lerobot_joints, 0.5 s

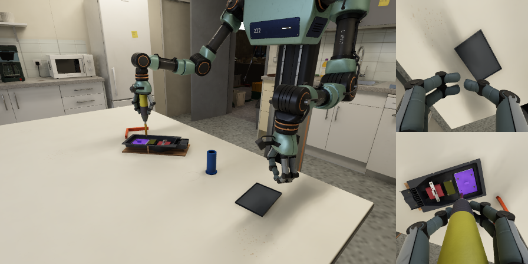R joints 24 21 75 18 -100 54, 534 -402 947, 0 -3 -100, 50 -87 2, 28, tips 0 -24 146, 12 21 146, -12 21 146. L joints 7 9 89 9 -96 62, 456 289 873, 0 -2 -100, -47 -88 2, 5, tips 0 12 129, 12 -11 131, -12 -10 130. Torso joints 868. Base. Camera 984 568 1221, -59 -73 -35, -78 63 0
{"right_j1.pos": 23.8, "right_j2.pos": 21.5, "right_j3.pos": 75.3, "right_j4.pos": 18.2, "right_j5.pos": -99.9, "right_j6.pos": 54.4, "right_grip.pos": 22, "right_thumb_x.pos": 0.0, "right_thumb_y.pos": -24.3, "right_thumb_z.pos": 145.6, "right_index_x.pos": 11.5, "right_index_y.pos": 20.9, "right_index_z.pos": 145.8, "right_middle_x.pos": -11.5, "right_middle_y.pos": 20.9, "right_middle_z.pos": 145.9, "left_j1.pos": 6.5, "left_j2.pos": 8.7, "left_j3.pos": 89.4, "left_j4.pos": 8.9, "left_j5.pos": -95.6, "left_j6.pos": 61.7, "left_grip.pos": 4, "left_thumb_x.pos": 0.0, "left_thumb_y.pos": 11.5, "left_thumb_z.pos": 129.1, "left_index_x.pos": 11.5, "left_index_y.pos": -10.8, "left_index_z.pos": 130.6, "left_middle_x.pos": -11.5, "left_middle_y.pos": -10.3, "left_middle_z.pos": 130.3, "t1.pos": 867.5, "forward.pos": 0.0, "left.pos": 0.0, "turn_left.pos": 0.0}

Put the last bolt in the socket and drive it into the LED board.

{"right_j1.pos": 23.1, "right_j2.pos": 21.1, "right_j3.pos": 75.3, "right_j4.pos": 17.5, "right_j5.pos": -98.7, "right_j6.pos": 54.3, "right_grip.pos": 10, "right_thumb_x.pos": 0.0, "right_thumb_y.pos": -1.7, "right_thumb_z.pos": 137.3, "right_index_x.pos": 11.5, "right_index_y.pos": -0.2, "right_index_z.pos": 137.6, "right_middle_x.pos": -11.5, "right_middle_y.pos": 3.5, "right_middle_z.pos": 139.3, "left_j1.pos": 6.4, "left_j2.pos": 8.7, "left_j3.pos": 89.5, "left_j4.pos": 8.7, "left_j5.pos": -95.6, "left_j6.pos": 61.6, "left_grip.pos": 4, "left_thumb_x.pos": 0.0, "left_thumb_y.pos": 12.0, "left_thumb_z.pos": 129.2, "left_index_x.pos": 11.5, "left_index_y.pos": -10.9, "left_index_z.pos": 130.5, "left_middle_x.pos": -11.5, "left_middle_y.pos": -10.4, "left_middle_z.pos": 130.2, "t1.pos": 867.7, "forward.pos": 0.0, "left.pos": 0.1, "turn_left.pos": 0.0}
